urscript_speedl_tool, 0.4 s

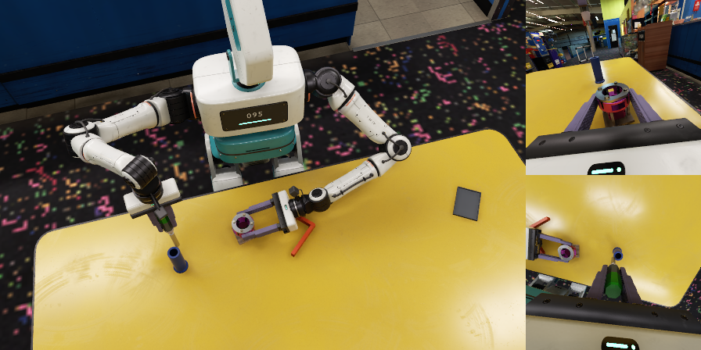R -317 1101 563, 1 100 0, -93 1 -38, 28. L -127 1323 665, -95 22 -22, -22 0 98, 72. Base. Camera 1379, -4 84 54, 100 5 0

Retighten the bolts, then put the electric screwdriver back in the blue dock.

speedl(in_tool([0.003, 0.040, 0.072, 0.00, 0.00, 0.00]), a=5) # right
rq_move(220) # right
speedl(in_tool([0.000, 0.000, 0.000, 0.00, 0.00, 0.00]), a=5) # left
rq_move(124) # left
set_base([0.000, 0.000, 0.000])
